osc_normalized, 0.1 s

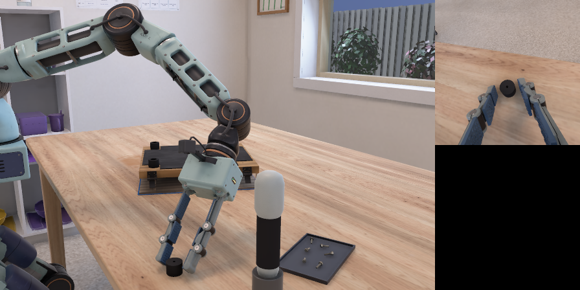R 274 -541 26, -61 -36 -71, -50 86 0, 42. Base. Camera 5 -1142 375, 48 84 -24, 87 -50 -1

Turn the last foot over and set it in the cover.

[-0.001, -0.002, -0.003, -0.011, 0.008, -0.001, 0.97, 0.000, 0.000, 0.000]
